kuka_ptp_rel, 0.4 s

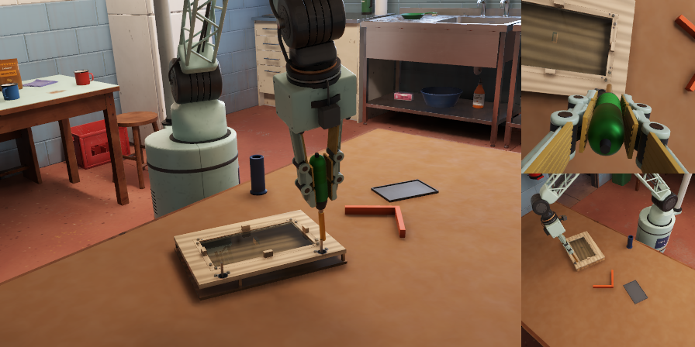R joints 87 39 88 9 67 -5, 119 -769 178, 13 24 -96, 99 5 15, 31. Torso joints 5. Base. Camera -252 -1659 574, 26 90 -35, 95 -29 -5

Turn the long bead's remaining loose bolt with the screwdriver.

PTP_REL {A1 -1.38, A2 -0.16, A3 0.25, A4 -2.55, A5 -0.13, A6 2.77}
GRIP(20.0)
